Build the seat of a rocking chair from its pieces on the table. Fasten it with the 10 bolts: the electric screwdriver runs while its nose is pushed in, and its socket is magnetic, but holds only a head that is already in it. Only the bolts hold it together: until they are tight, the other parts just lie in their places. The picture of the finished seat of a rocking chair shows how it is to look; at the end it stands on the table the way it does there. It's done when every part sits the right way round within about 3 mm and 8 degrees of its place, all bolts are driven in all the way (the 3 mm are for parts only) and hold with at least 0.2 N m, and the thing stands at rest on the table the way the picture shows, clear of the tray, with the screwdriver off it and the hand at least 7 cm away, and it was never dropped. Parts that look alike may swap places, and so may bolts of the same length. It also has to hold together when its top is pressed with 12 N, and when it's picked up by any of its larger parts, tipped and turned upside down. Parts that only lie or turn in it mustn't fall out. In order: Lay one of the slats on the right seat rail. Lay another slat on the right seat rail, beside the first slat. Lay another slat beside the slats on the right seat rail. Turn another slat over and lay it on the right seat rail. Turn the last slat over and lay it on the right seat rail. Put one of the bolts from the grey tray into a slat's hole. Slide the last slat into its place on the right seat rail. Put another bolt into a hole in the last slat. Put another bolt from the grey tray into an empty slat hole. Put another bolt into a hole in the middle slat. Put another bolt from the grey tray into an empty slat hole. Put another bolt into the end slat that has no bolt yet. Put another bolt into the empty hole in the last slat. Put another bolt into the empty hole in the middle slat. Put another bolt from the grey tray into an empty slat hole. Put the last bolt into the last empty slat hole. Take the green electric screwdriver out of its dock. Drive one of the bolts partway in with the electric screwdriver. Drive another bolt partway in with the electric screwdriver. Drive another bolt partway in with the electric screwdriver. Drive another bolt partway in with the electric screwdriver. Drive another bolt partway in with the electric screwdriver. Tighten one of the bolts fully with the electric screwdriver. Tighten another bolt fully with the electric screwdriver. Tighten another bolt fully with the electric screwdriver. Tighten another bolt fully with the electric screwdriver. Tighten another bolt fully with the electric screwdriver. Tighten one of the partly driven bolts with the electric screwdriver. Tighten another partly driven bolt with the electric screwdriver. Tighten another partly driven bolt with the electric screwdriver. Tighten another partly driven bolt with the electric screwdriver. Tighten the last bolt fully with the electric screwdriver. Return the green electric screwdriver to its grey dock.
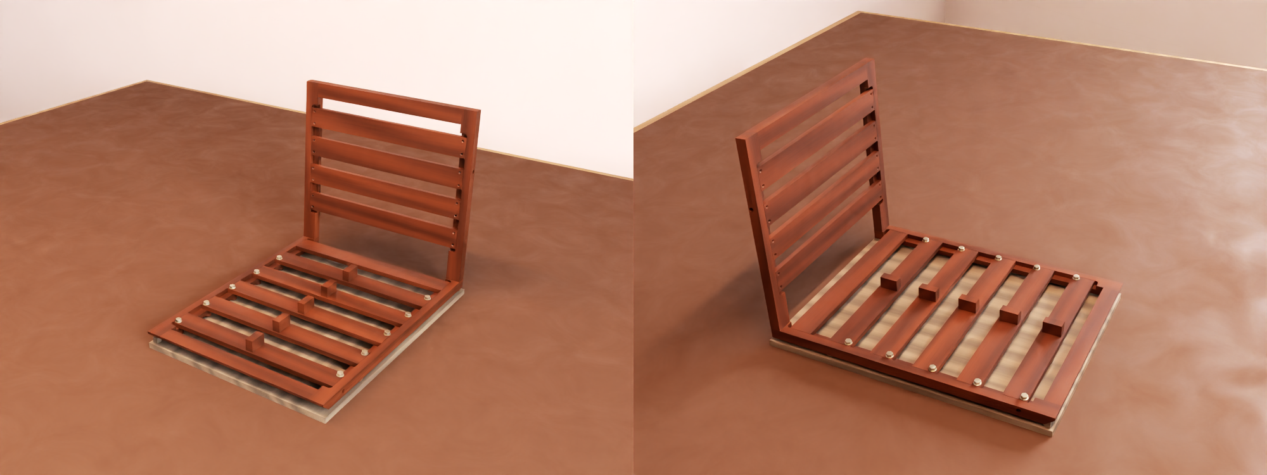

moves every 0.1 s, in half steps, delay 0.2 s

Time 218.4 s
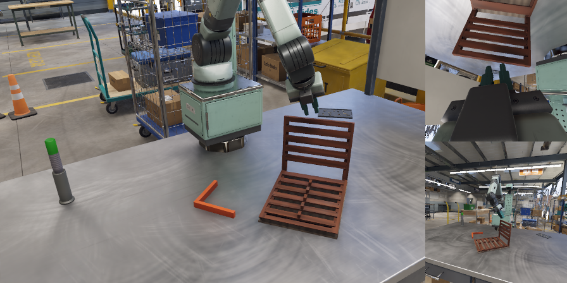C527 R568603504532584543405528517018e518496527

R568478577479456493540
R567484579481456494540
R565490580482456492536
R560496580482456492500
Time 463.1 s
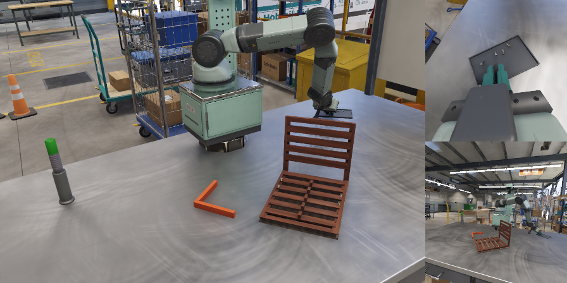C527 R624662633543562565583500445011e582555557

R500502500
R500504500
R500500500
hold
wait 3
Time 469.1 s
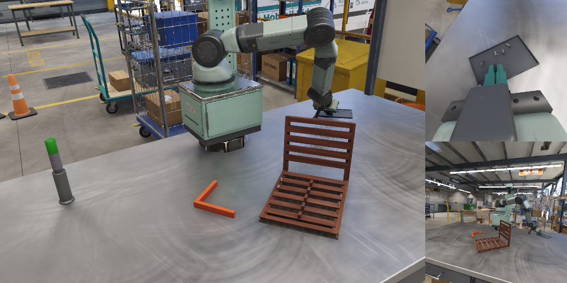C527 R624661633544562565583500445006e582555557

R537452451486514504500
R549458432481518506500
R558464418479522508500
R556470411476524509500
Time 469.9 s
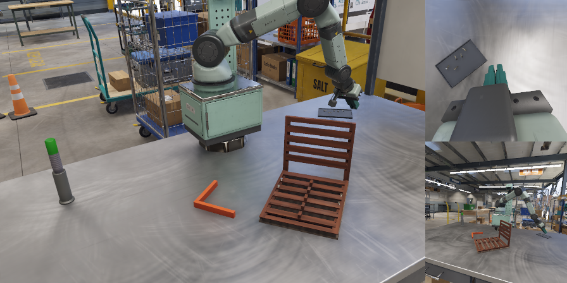C527 R642645605550579536567491426006e576531561

R534480395479524512500
R526484395481522513500
R523486390483524513500
R516490392485522514500
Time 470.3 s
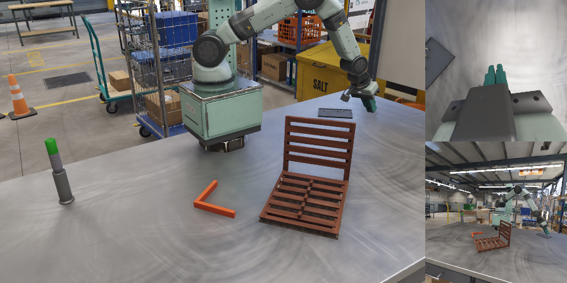C527 R650641582547587514554485417006e573526563

R511490388484522516500
R505490386486524517500
R500490389487524515500
R495492391489522515500
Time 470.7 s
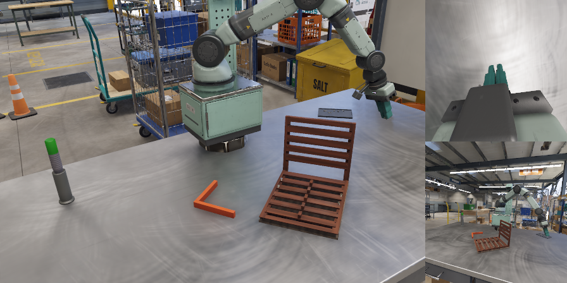C527 R653639558537593497542480411006e573527560

R490494389491522516500
R485496392493522517500
R477500396495520515500
R469504395497520516500
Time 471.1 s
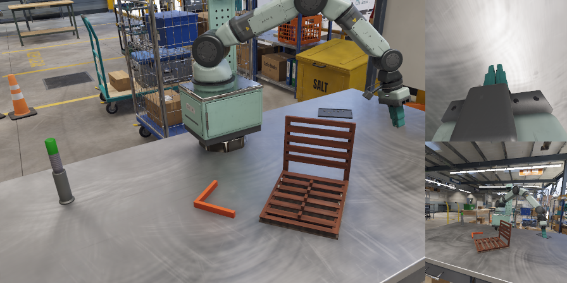C527 R652637534525596484528477407006e574530555

R465506400498520514500
R459506400498522514500
R452506407499522515500
R445504404502522513500
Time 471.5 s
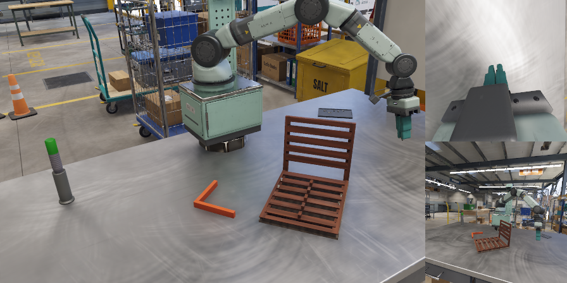C527 R645638511511597479516478404006e573536546

R440506407505520512500
R438510413505520512500
R433514415506520513500
R431516421506520513500
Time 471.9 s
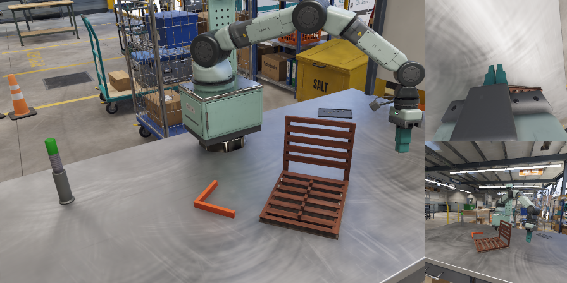C527 R633639491498598481503481402006e571541536

R428516424507520511500
R422516429510520509500
R417518431510522509500
R419518438510522509500
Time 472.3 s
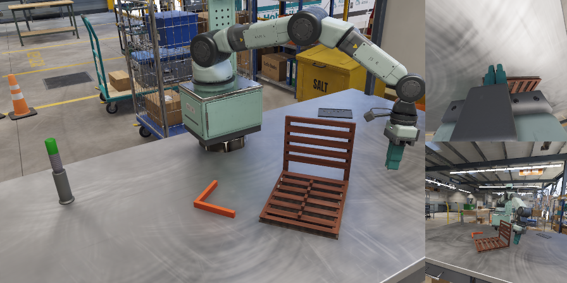C527 R617642474487598488489486402006e566548525

R415522439510520509500
R415524443510520508500
R421526453511520506500
R423528458511518506500
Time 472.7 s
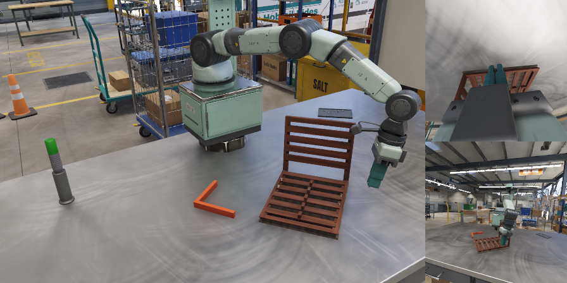C527 R599647460479598498474492404006e559554514

R433528466509514505500
R445528474507512504500
R459526483506508502500
R477522488504504501500
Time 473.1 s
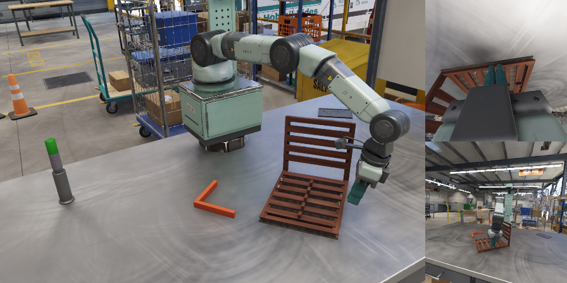C527 R584653452475597508462498407006e551562505

R491514495
R496508499
hold
hold
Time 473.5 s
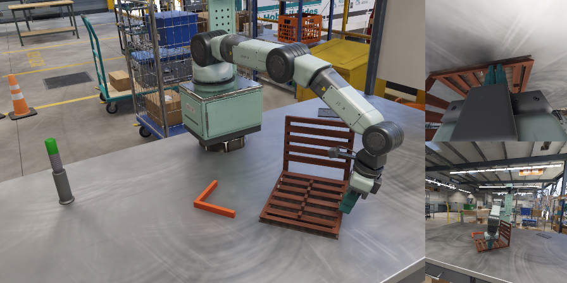C527 R579657450475596512459500409006e548568503

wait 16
R498500499
R496502501
R493502502500502500500
R492504504
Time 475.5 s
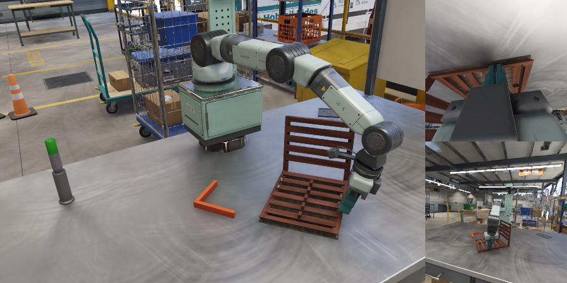C527 R579657449475596511460500409006e548568503

R495504503
R496504501
R498504499
hold
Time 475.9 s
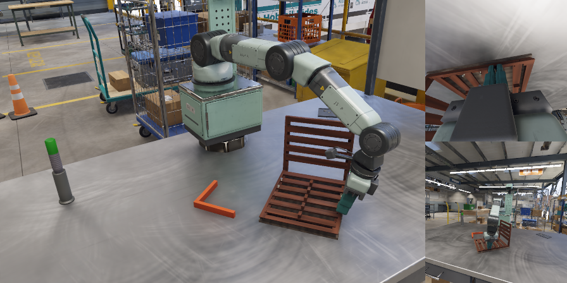C527 R577658450475596511459500409006e548566502

R500502500
R500502500
R500504500
hold
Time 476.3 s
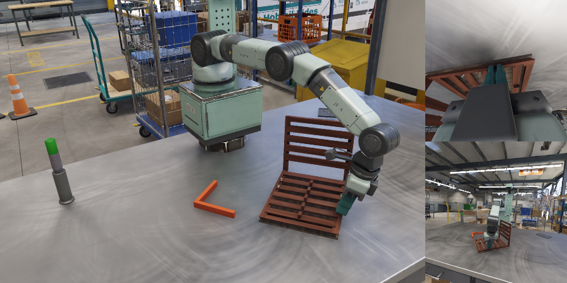C527 R577658450475596511459500409006e548567502

R501502503
hold
hold
R497500501
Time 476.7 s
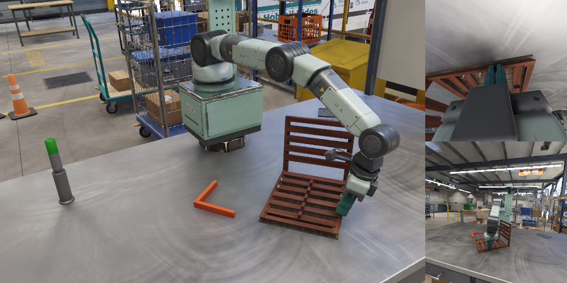C527 R577659450475596511459500409006e548567502

hold
R498500499
R499500497
hold
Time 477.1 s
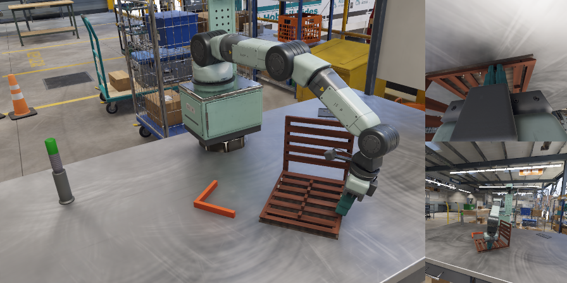C527 R577659450475596511459500409006e548566502

R499500497
hold
R500500500
R501500503
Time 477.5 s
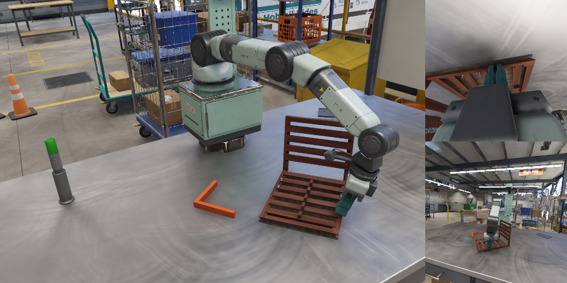C527 R577659450475596511459500409006e548567502

R501500503501500503500
R502502501502500507500
R502504501504500508500
R503502499504500508500
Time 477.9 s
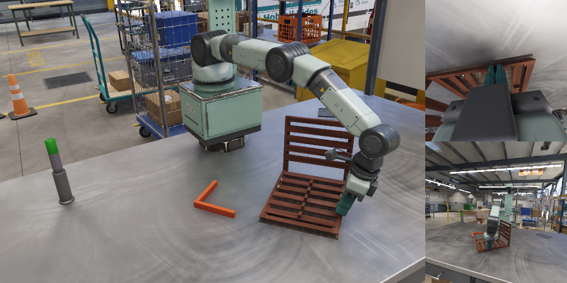C527 R577659450474596512459500409006e548567502

R501502498504500508500
R500502500503500505500
hold
R500502500
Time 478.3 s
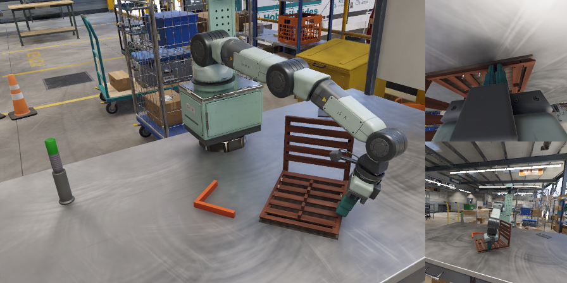C527 R577659450468594515459500409006e549579503

hold
R500502500
R500502500
hold
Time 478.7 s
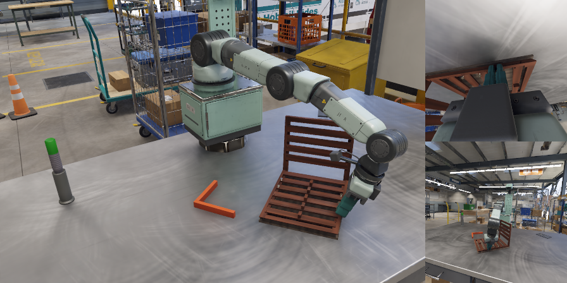C527 R577660450468593515459500409006e549581504

R500502500
hold
hold
hold
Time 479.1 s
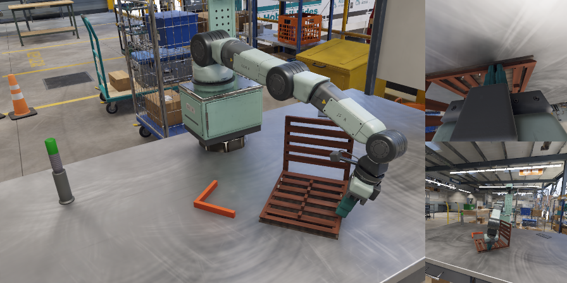C527 R577660450468594515459500409006e549581504

hold
hold
hold
hold
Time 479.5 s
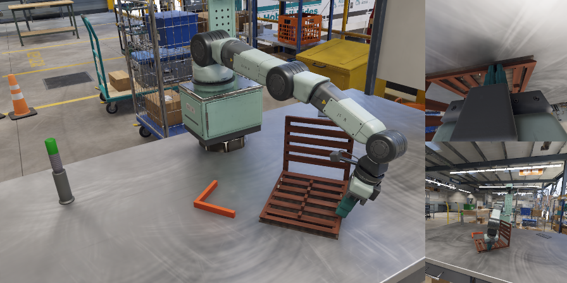C527 R577660450468594515459500409006e549581504

hold
hold
hold
hold
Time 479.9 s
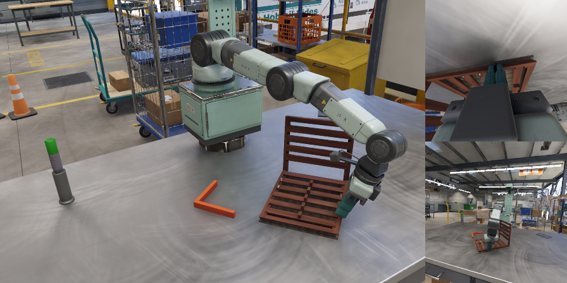C527 R577660450468594515459500409006e549581504

hold
hold
hold
hold
hold
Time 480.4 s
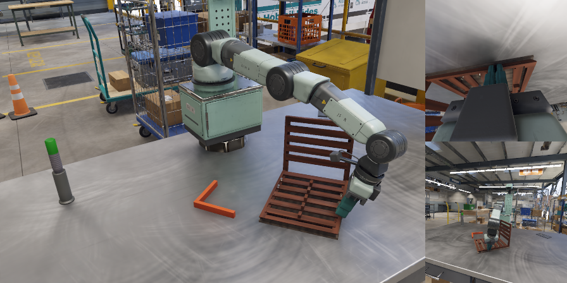C527 R577660450468594515459500409006e549581504

hold
hold
hold
hold
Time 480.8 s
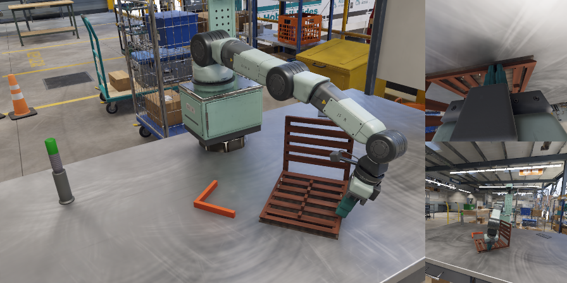C527 R577660450468594515459500409006e549581504

hold
hold
hold
hold
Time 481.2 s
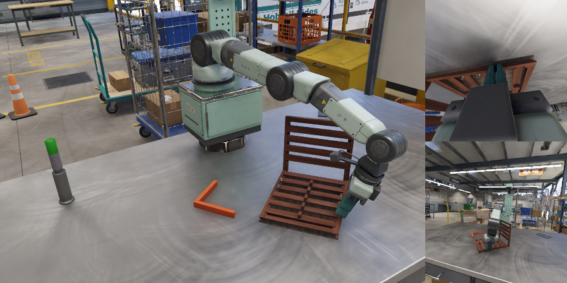C527 R577660450468594515459500409006e549581504

hold
hold
hold
hold
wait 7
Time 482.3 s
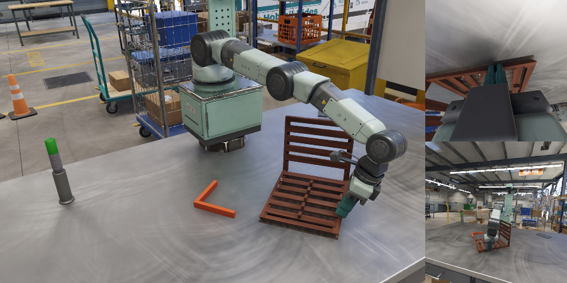C527 R577660450468594515459500409006e549581504

hold
hold
hold
hold
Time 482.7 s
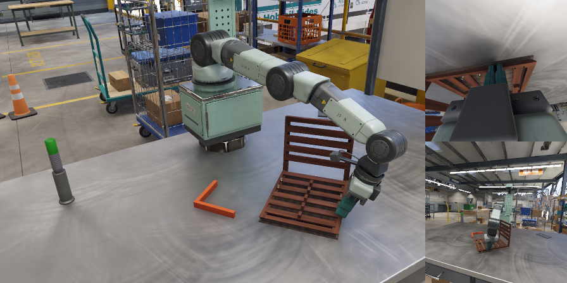C527 R577660450468594515459500409006e549581504

hold
hold
hold
hold
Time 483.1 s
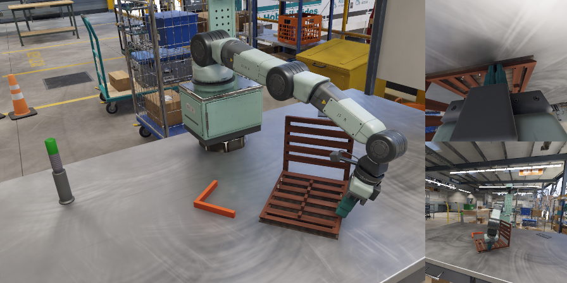C527 R577660450468594515459500409006e549581504

hold
hold
hold
hold
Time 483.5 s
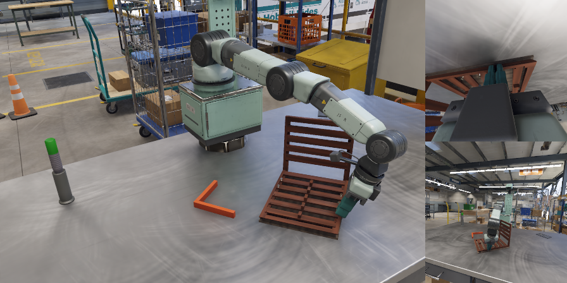C527 R577660450468594515459500409006e549581504

hold
R500500500500500500505
hold
hold
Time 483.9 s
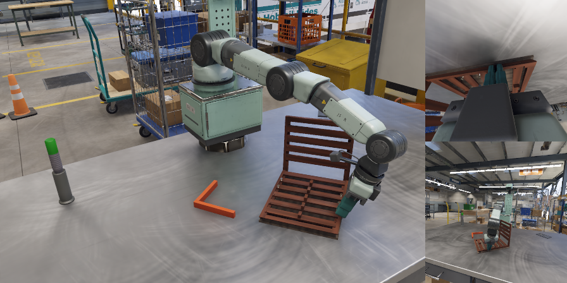C527 R577660450468594515459500409006e549581504

hold
R500494500
R502482501
R512466508501496498500
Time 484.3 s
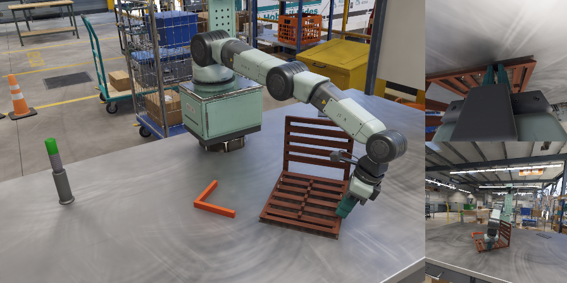C527 R577660450468593515459500409011e549581504

R530454518502492492500
R550452533506486487500
R569458548507480483500
R580466558508478482500
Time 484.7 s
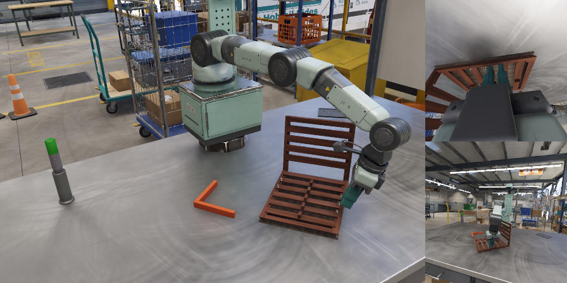C527 R582652453471594515463503407011e550571504

R585470563509476480500
R581476568509476478500
R578480576511476478500
R576484577511476480500
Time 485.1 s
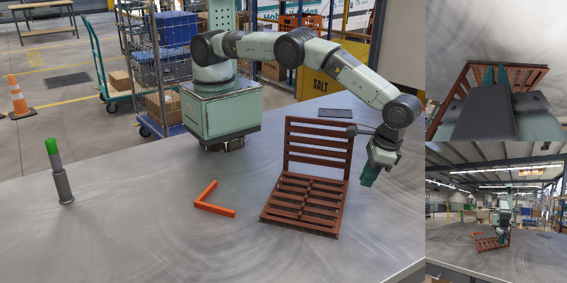C527 R599645466482597517481513403011e555559508

R577484580511476480500
R571486580511476480500
R570488584510474482500
R567488585512476483500
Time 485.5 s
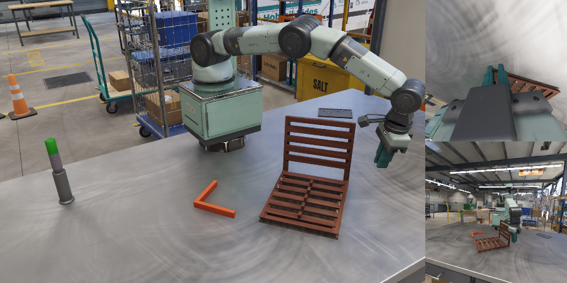C527 R616641483493597522502522403011e558553513

R565486592512476483500
R558486592510476482500
R554488593509474484500
R548492593509474484500
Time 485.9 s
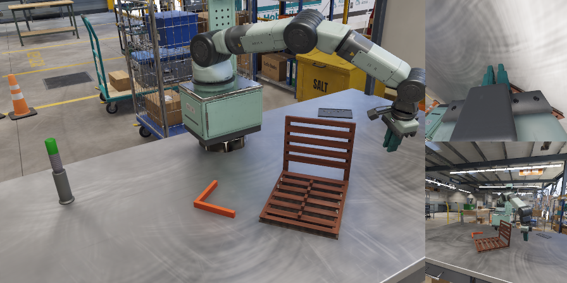C527 R630639503501596529523528407011e562550519

R548494600509476486500
R545496601509476486500
R540498603509474486500
R534500602506476487500
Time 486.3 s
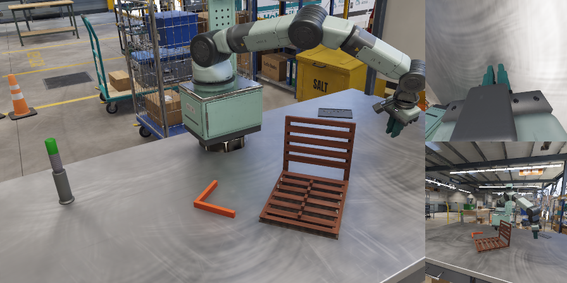C527 R641637524505593536544531415011e566548524

R529502604506476489500
R525504605504476489500
R523506604504474489500
R521506604504476489500
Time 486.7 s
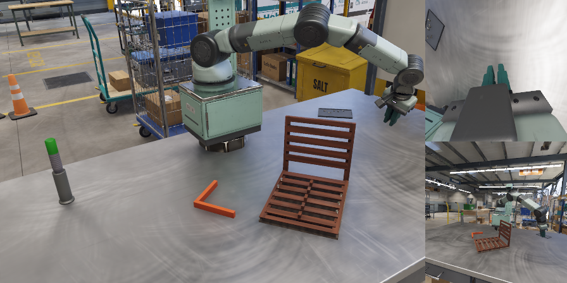C527 R648637547506591542562530427011e571548531

R517510604504476489500
R513512603502476488500
R510516606499476489500
R504516604499476489500
